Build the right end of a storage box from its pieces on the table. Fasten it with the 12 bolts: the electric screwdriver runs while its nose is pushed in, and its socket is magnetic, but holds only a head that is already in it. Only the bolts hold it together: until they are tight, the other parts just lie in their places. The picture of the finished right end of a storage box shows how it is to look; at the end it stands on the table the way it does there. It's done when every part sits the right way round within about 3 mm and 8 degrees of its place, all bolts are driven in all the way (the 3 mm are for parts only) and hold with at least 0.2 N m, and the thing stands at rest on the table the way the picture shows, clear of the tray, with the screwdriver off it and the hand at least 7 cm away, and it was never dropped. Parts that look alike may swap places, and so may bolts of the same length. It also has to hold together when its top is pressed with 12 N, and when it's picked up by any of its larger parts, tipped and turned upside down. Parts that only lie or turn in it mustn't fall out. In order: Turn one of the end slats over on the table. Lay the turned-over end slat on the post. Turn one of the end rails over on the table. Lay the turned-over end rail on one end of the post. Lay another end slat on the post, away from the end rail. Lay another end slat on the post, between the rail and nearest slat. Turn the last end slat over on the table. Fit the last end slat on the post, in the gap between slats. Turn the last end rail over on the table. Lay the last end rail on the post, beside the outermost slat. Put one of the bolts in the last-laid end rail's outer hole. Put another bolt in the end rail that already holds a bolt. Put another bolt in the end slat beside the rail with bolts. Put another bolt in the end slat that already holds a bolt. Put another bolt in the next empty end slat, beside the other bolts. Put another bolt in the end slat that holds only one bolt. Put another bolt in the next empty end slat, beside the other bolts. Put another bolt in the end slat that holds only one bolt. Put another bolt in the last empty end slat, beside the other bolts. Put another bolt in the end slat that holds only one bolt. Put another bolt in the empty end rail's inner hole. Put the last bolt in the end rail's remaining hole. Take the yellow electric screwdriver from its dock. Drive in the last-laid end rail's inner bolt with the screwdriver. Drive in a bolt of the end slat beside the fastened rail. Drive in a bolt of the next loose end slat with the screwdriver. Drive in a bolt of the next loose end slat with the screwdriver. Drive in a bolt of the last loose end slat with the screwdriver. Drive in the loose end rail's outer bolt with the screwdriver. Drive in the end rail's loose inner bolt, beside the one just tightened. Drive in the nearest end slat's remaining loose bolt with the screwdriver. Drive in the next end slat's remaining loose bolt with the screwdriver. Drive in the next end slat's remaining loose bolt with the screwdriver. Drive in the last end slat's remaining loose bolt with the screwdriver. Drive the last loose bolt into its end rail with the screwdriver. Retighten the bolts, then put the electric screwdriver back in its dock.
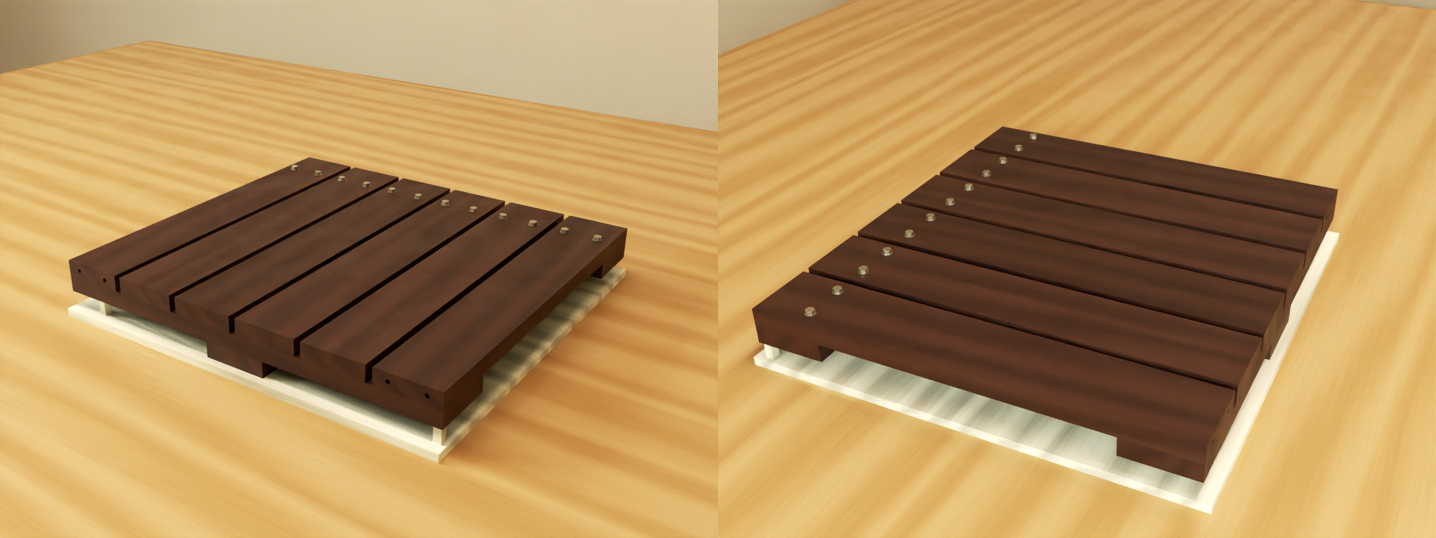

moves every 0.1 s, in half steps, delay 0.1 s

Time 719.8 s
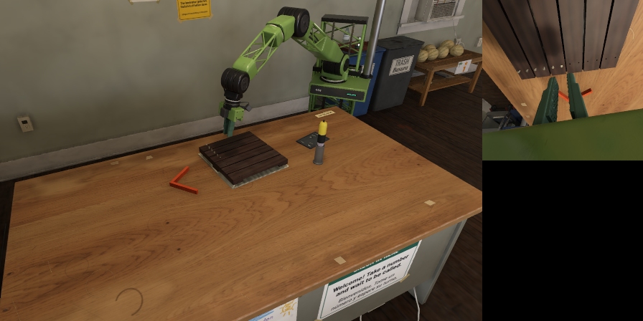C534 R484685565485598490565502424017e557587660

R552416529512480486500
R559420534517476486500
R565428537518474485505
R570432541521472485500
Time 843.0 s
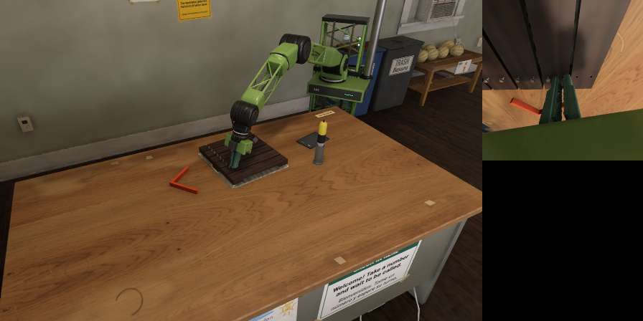C534 R489712539480597484575504434006e559615643

R500506500
R500506500
hold
R500506500
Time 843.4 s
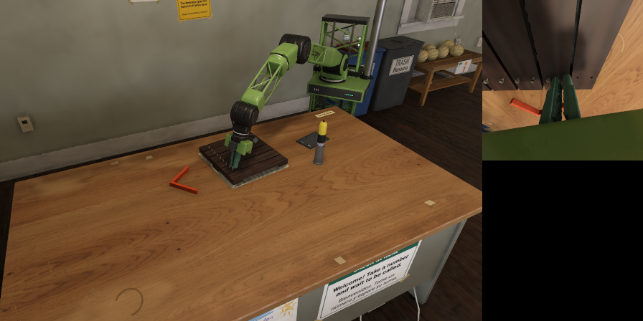C534 R489713539480596483575504434006e559615643

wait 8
R498504501
R498500501
R500498503
hold
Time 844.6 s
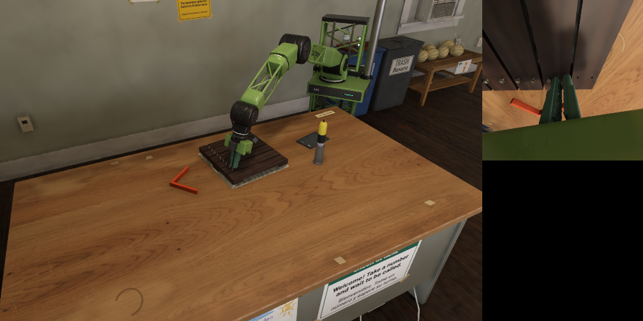C534 R489713539480597484575504434006e559615643

hold
hold
R502502499
R502504499
R499506498
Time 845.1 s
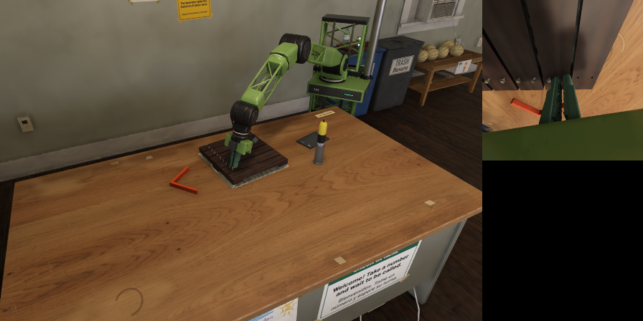C534 R489713539480597484575504434006e559614643

hold
R500502500
R500502500
hold
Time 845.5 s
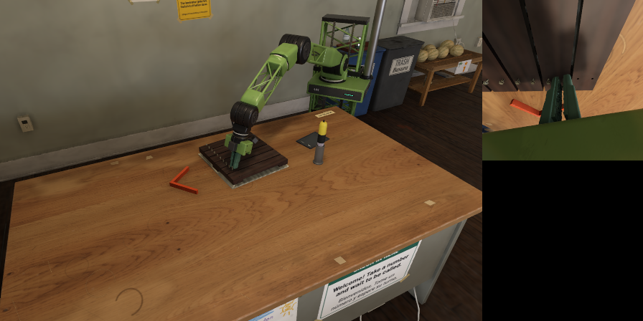C534 R489714539480597484575504434006e559615643

hold
hold
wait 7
R500502500
hold
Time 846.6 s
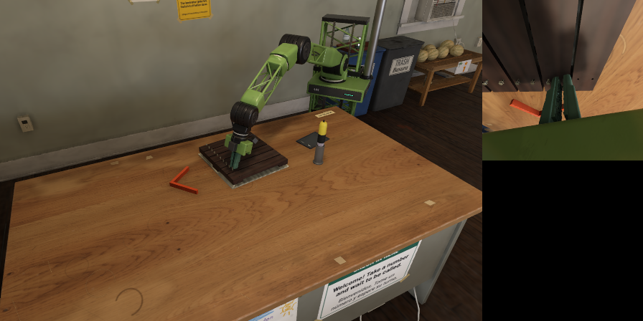C534 R489714539480597484575504434006e559615643

R500504500
R500504500
R500506500
R500506500
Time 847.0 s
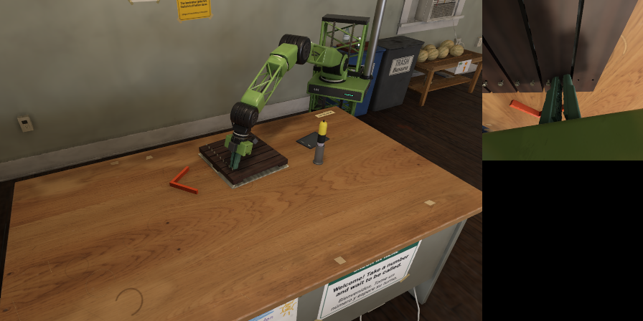C534 R489714539480597484575504434006e558615643

R500506500
R500504500
R500504500
R499504498
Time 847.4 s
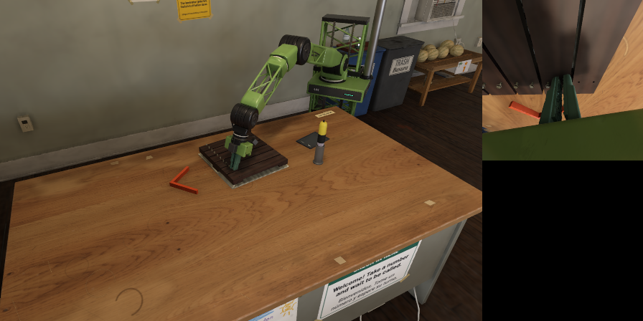C534 R489716539480597484575504434006e558616643

R499508498
R500500500
hold
hold
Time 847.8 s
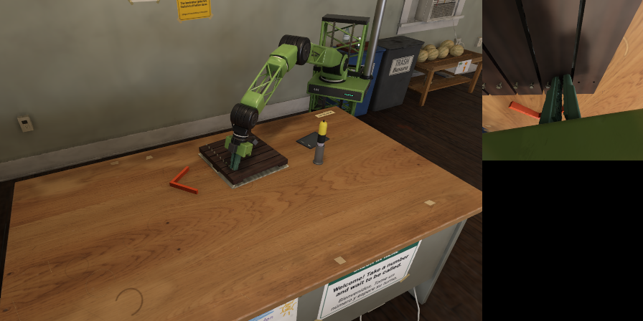C534 R489716539480597484575504434006e558616643

hold
hold
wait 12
R499500498500500500515
R499500498500500500507
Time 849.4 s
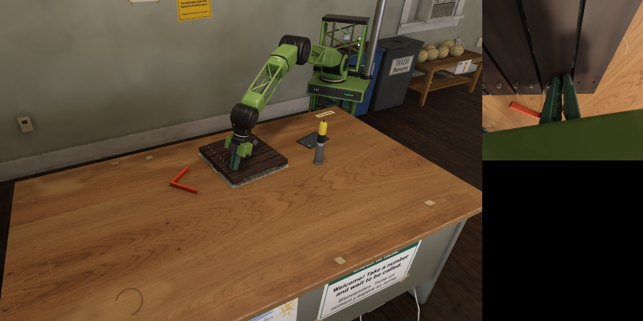C534 R489716539480597484575504434006e558616643

hold
hold
hold
R500488500
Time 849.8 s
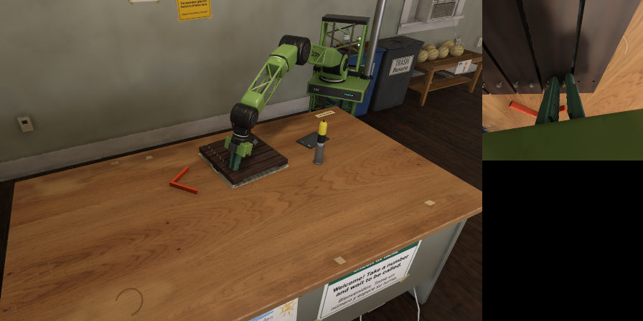C534 R489715539480597484575504434013e558616643

R503468500
R516458516505510494504
R535462536512524486500
R553478553516534481500
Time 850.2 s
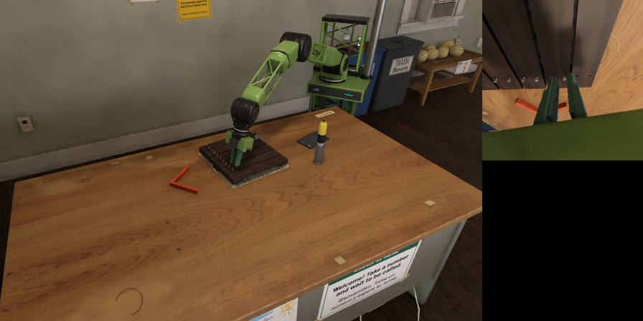C534 R491709542482598487571504430017e559613644

R568490565518540477500
R573504568519544472500
R574506570518546470503
R576506569514546468500
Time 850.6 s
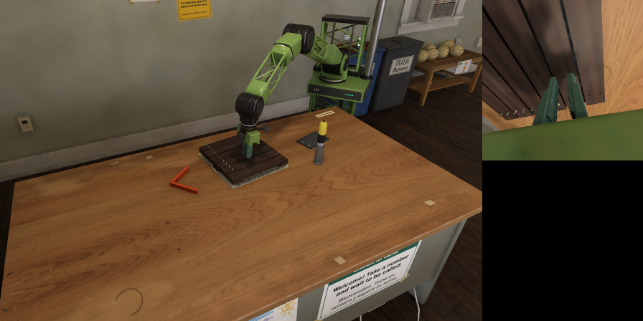C534 R506707555499600503548503412020e562604646

R578502565511544468503
R577502563510544466500
R576502559507546465500
R573502558503546463500
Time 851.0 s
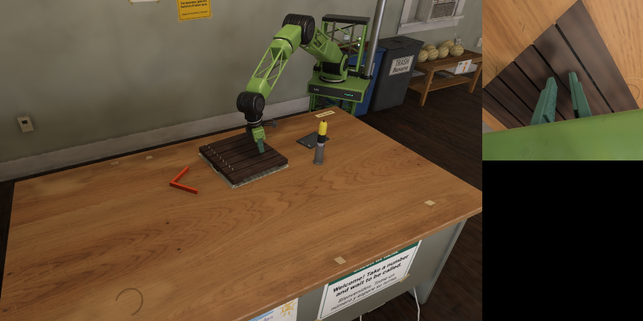C534 R523708569524597506516503401023e562595651

R575502557499544464504
R575502557497544465500
R573500554496546466500
R568502555491546467500
